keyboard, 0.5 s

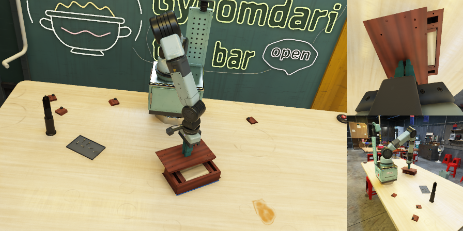R 152 1051 1110, -1 100 1, 47 1 -88, 7. Camera 1917, 6 61 79, 100 -9 0

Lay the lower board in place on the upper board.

> d26 f14 s38 x7
